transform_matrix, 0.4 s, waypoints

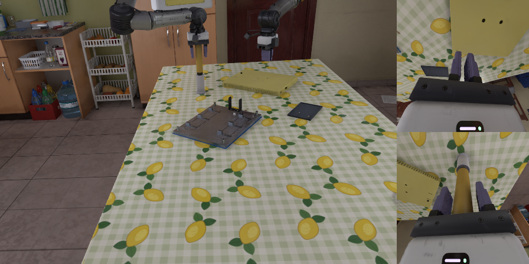R 360 -23 191, 0 0 -100, -21 -98 0, 50. L 480 270 164, 0 0 -100, -52 86 0, 11. Base. Camera 1802 -447 571, -85 23 -47, 29 95 -6
right matrix: 0.978 -0.209 0.001 0.360 -0.209 -0.978 0.003 -0.023 0.001 -0.003 -1.000 0.191; gripper: 0.050
left matrix: -0.857 -0.515 0.002 0.480 -0.515 0.857 0.000 0.270 -0.002 -0.002 -1.000 0.164; gripper: 0.011
base: 0.000 0.000 0.000

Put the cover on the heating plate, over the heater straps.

right matrix: 0.978 -0.210 0.001 0.360 -0.210 -0.978 0.002 -0.023 0.001 -0.002 -1.000 0.232
left matrix: -0.606 -0.796 0.003 0.459 -0.795 0.605 -0.041 0.275 0.031 -0.028 -0.999 0.154; gripper: 0.051
